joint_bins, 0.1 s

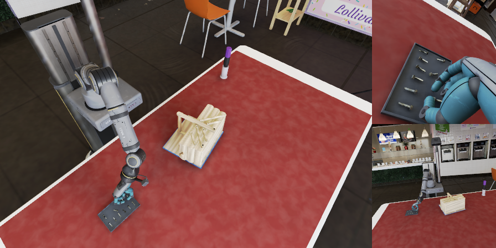R joints 8 53 -8 85 -48 42 137, 536 -225 19, 25 -5 -97, -28 -96 -2, 3, tips 15 28 91, 15 51 91, 5 37 62. Torso joints 515. Base. Camera 921 -293 946, -41 46 -79, 74 67 1

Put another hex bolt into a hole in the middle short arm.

130 132 129 120 130 130 125 11 128 128 128 128 128 128 128 128 128 128 128 128 128
